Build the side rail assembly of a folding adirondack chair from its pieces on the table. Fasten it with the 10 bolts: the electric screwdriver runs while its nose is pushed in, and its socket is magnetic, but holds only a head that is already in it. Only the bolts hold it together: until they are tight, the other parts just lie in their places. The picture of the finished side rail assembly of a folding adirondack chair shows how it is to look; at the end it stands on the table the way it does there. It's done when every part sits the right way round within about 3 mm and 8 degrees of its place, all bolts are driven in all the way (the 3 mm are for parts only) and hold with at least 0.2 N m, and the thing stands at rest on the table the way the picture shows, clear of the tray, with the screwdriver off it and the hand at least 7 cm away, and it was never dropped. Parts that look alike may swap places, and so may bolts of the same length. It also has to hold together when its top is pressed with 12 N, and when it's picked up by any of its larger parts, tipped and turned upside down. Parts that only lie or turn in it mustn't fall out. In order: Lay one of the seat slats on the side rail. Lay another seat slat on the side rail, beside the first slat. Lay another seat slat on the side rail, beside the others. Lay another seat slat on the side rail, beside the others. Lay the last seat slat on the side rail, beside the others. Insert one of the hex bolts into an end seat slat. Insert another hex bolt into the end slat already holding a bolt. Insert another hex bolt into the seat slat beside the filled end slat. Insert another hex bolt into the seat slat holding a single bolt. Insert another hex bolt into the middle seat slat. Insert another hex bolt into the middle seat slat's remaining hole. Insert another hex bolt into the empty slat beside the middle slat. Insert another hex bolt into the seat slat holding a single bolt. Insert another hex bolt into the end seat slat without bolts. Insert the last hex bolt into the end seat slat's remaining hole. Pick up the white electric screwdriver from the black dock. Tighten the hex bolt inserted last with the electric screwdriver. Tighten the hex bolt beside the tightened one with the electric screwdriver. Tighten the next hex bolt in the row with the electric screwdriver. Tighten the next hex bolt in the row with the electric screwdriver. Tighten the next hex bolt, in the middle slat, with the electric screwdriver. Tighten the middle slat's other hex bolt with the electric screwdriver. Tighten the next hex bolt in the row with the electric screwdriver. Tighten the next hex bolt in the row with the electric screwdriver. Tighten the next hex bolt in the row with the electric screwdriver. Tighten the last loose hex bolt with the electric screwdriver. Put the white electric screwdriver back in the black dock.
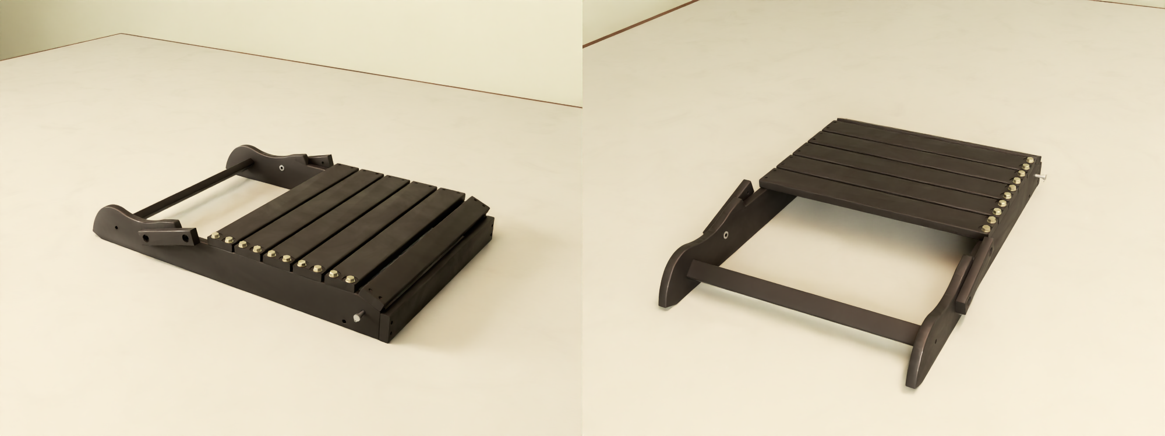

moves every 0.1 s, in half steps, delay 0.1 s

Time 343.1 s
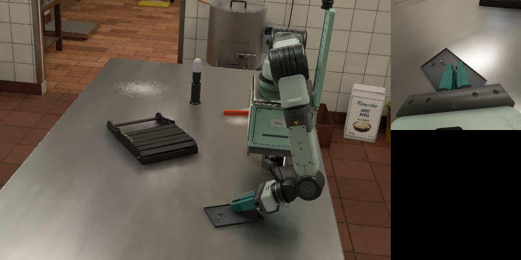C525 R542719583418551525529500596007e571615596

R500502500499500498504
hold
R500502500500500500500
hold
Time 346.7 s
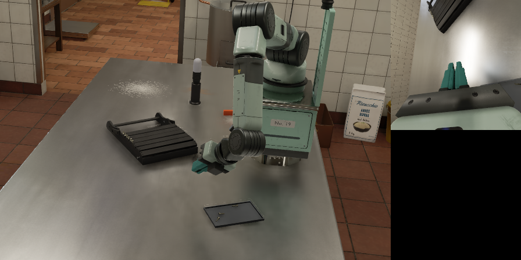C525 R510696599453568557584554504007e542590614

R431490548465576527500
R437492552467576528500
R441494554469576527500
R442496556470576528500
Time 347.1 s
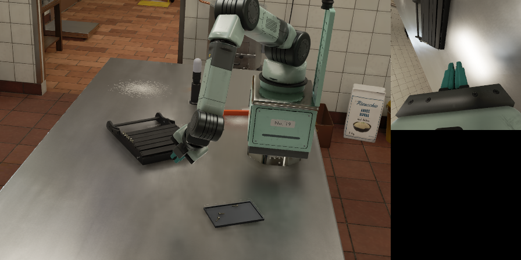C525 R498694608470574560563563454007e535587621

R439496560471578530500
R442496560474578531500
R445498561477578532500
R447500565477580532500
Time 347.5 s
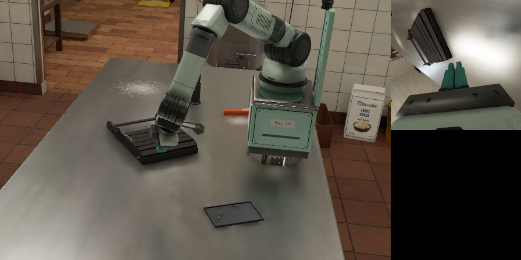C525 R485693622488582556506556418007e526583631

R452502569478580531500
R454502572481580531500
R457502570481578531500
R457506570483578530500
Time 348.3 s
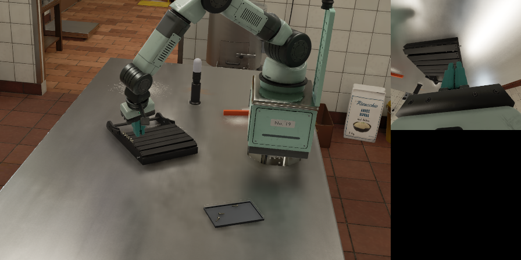C525 R467697651502593536408515465007e516581648

R481540552491554521500
R487534535494536515500
R493526520496520509500
R496512505
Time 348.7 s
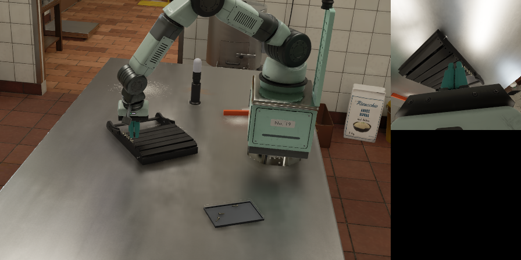C525 R463705660500595531400501498007e512585650

R498504501
R499500498500500500500
hold
hold
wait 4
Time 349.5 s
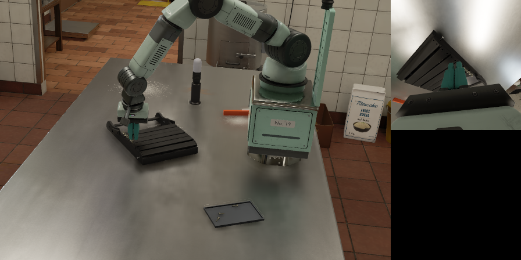C525 R463706661500595530400500500007e512585650

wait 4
R500502500
R501506497
R501512493
R503516489
R502514492
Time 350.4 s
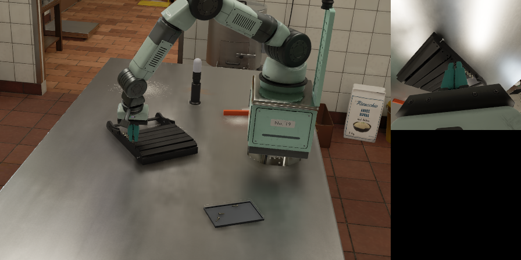C525 R463708660500595530400500500007e512586649

R500510496
R498506501
R499504503
R499502503
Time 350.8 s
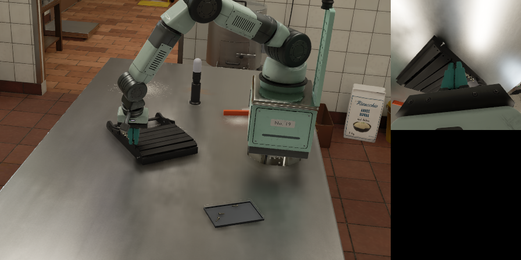C525 R463710659500595530400500500007e511588648

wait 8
R499500498
hold
hold
hold
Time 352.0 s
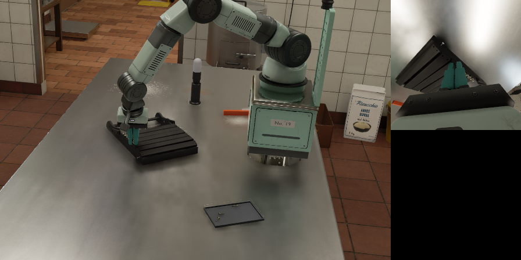C525 R463710659500595530400500500007e511588648

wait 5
R502502499
R502506499
R500506500
R500504500
hold
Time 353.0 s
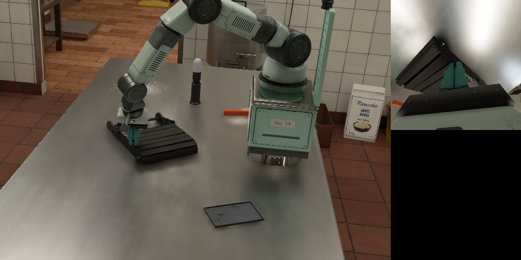C525 R463710659500595531400500500007e511589648

R500504500
hold
hold
hold
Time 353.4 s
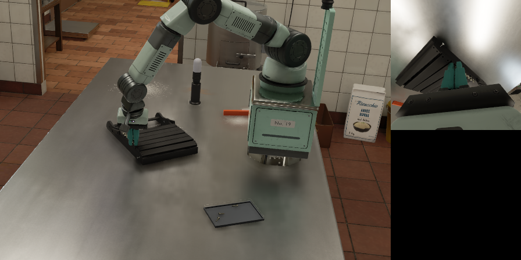C525 R463710659500595531400500500007e511589648

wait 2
R500500500
R502498499
hold
R501498502
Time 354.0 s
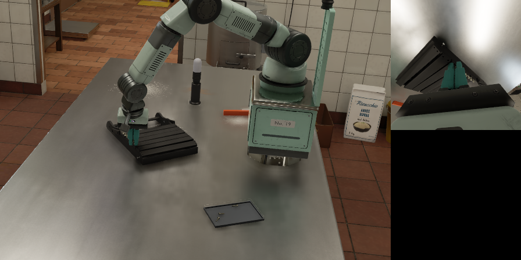C525 R463710659500595530400500500007e511589648

hold
hold
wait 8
R498500501
hold
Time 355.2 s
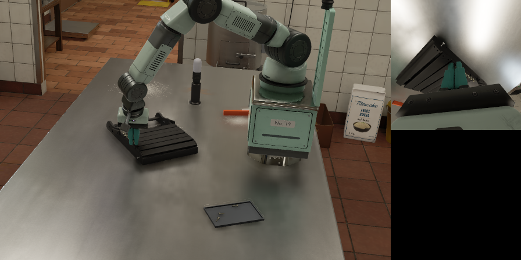C525 R463710659500595530400500500007e511588648

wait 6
R500502500
R500504500
R500506500
hold
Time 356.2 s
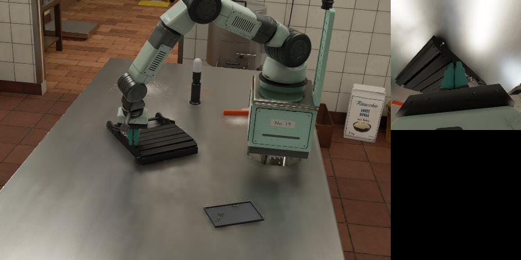C525 R463710659500595530400500500007e511589648

hold
hold
hold
hold
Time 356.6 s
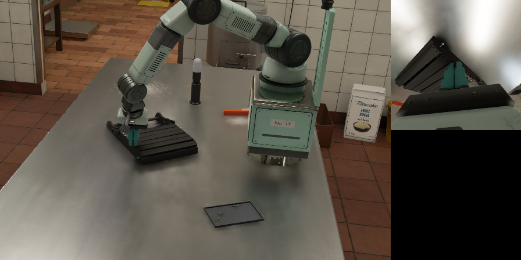C525 R463711659500595530400500500007e511589648

hold
hold
hold
R502500499
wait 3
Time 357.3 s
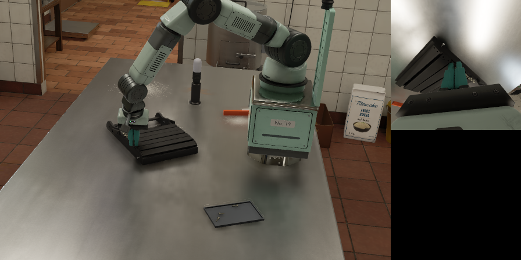C525 R463711659500595530400500500007e511589648

hold
R500500500500500500514
R500500500500500500505
hold
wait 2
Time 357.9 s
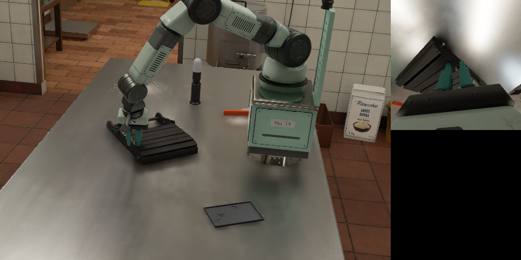C525 R463711659500595530400500500011e511589648

hold
hold
hold
hold
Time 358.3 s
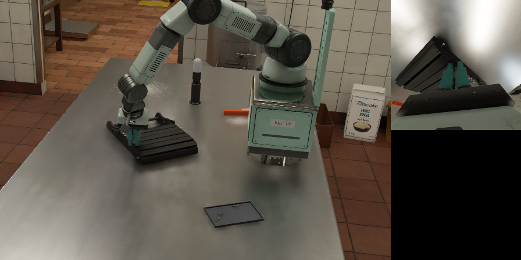C525 R463711659500595530400500500012e511589648

hold
hold
hold
hold
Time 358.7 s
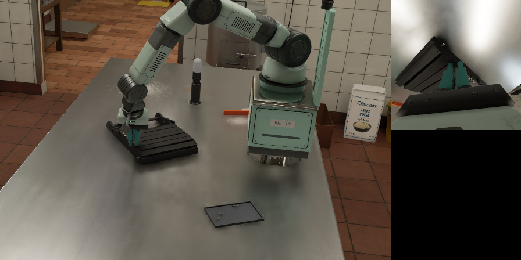C525 R463711659500595530400500500012e511589648

hold
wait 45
R500498500
R500496500
R501484497500498500500
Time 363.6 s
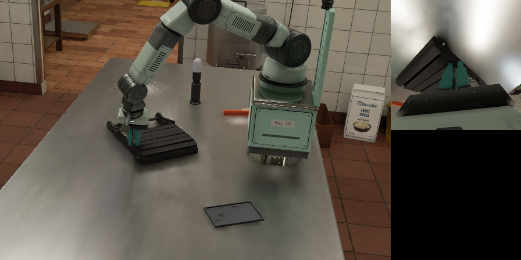C525 R463711659500595530400500500012e511589648

R502470495500496500500
R503454485497486499500
R506442469497472499505
R510442453497456499500
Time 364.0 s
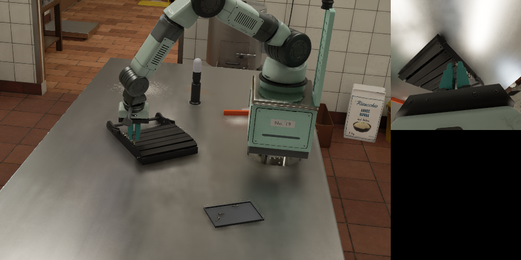C525 R464704657498596529400500493012e513584649

R519452441496442498500
R524464433494434497500
R526476432494430497500
R528482431494428497500e519470510
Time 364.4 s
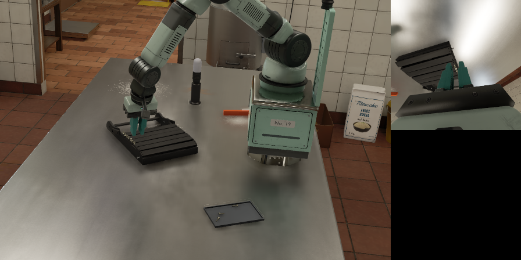C525 R467694645488597523412500453017e521574648

R530488430495426496500
R532492434497428495500
R535498436497430495500
R537500435497430495500
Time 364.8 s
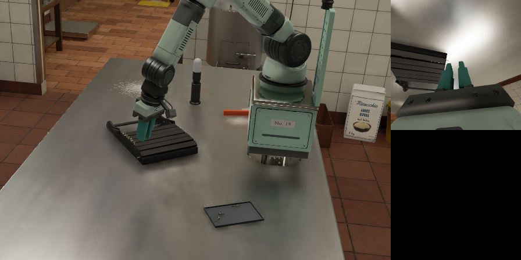C525 R474692631482598512448501415017e525569650

R539500434496428493500
R540500436498430492500
R540502441501430493500e486506515
R543504441501428493500
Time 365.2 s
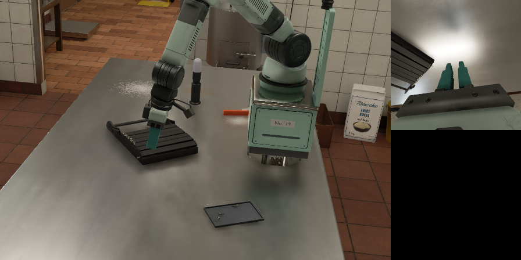C525 R483692615484599500504501400017e524568652

R543506441501430493500
R547508441502430495500
R549512445502428495500
R549514449503430494500
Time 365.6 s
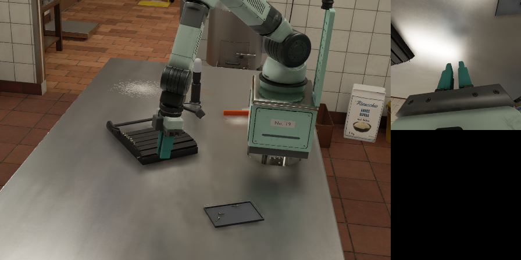C525 R492694603490599494554500416017e520572652

R550516451504430495500
R555520451504428495500
R553522452504428495500
R557526451505428497500e483542475
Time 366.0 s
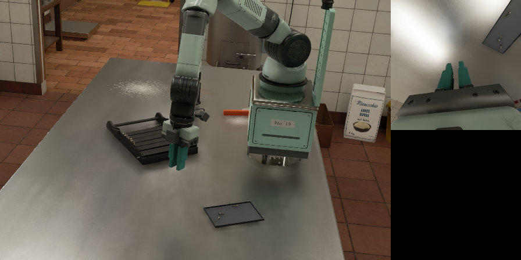C525 R502697594496600494585500448017e518576650

R561526454506430499500
R562530456506428499500
R560538459506430499500
R557548463504436500500
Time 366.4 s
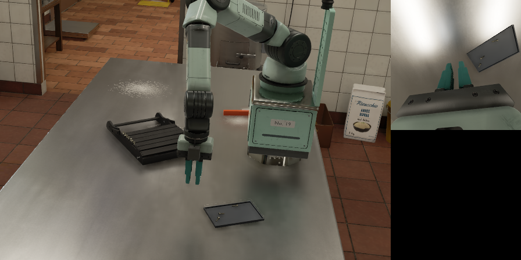C525 R514703584500600497600500497017e516584644

R545552470503448501500
R532548480503464501500
R517538490503480501500
R509524495501490502500
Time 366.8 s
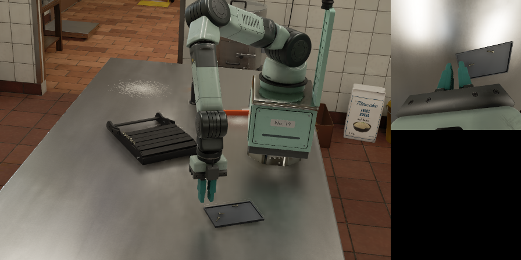C525 R522713579500600500595500530017e516594635

hold
hold
hold
hold
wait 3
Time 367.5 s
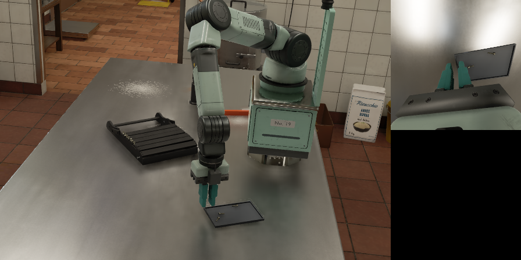C525 R523715578499600500595500533017e517596633

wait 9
R500502500500500500495
R500506500
R502512499
R502520499
R502528499
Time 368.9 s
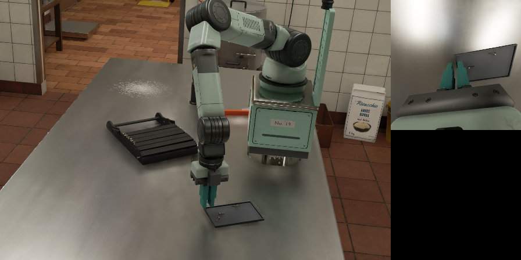C525 R523716578499600500595501533012e517597633

R500528500
R500522500
R501514497
R501508497
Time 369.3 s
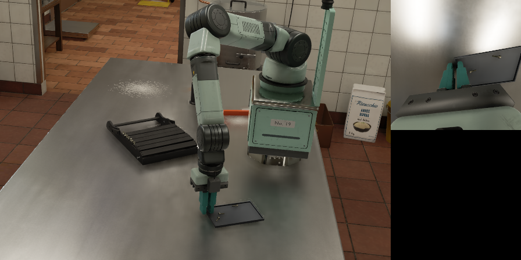C525 R523721578500600500595500533012e517601631

hold
R500504500500500500489
hold
hold
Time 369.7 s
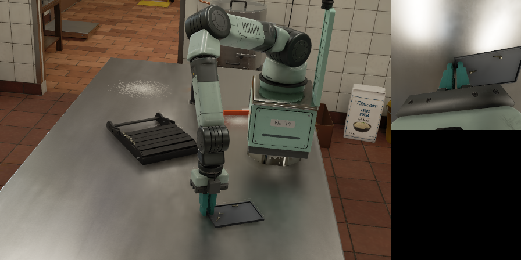C525 R523722578500600500594500533003e517601630

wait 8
R499504503500502500500
R499504507500504500500
R501502513500508500500
R502502520500514500500
R502500524502518499500e496490509
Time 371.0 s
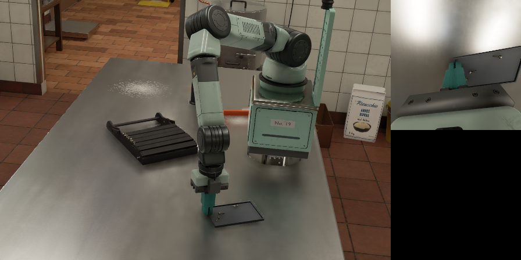C525 R523722578499600500595501531003e517601630

R504500528502520499500
R504498532499524498500
R506498535500528500500
R506500535502528499500
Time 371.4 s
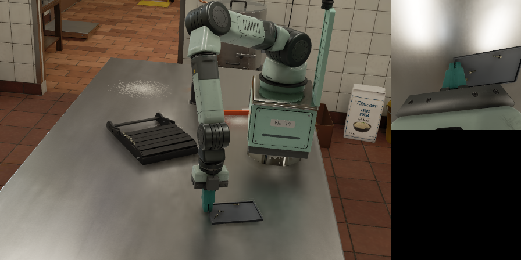C525 R524722583500600499598500518003e517598632

R505500534502526499500
R504500532502524499500
R504500528502520499500
R503500521500516500500
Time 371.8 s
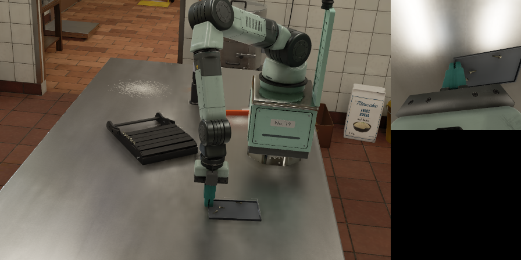C525 R525722590500600500600500500003e519594632

R503500517500512500500
R501500511500508500500
R501498506500504500514
R500498504500502500508
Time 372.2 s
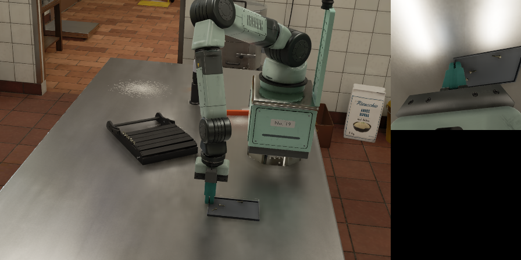C525 R525722593500600500600500490003e520592632

hold
hold
hold
hold
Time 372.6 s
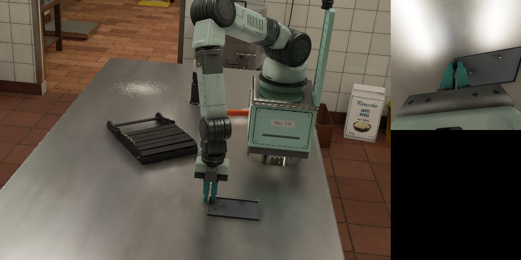C525 R525722594500600500599500490011e520592632

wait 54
R500496500
R502490499
R507474501500502500500
R517460502500504500489
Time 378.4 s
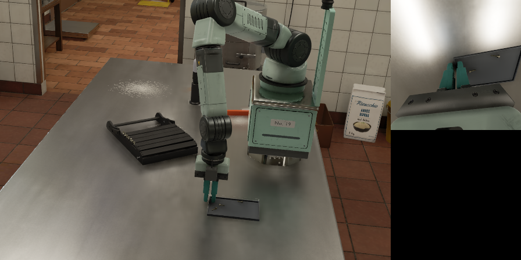C525 R526720593500600500599500490011e520591633

R537450504500508500500
R556450505502512499500e535452501
R574464509502516499500
R582484515500520500500
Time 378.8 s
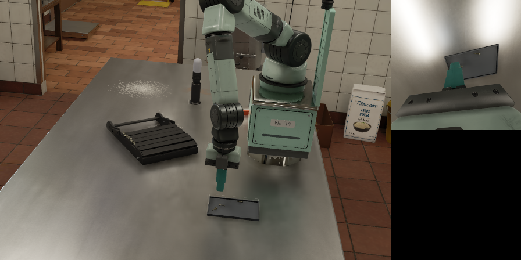C525 R535710594500600500598500483000e525582634

R578510520500518500500
R564526519500514500500
R543530515500510500500e545510458
R525524511
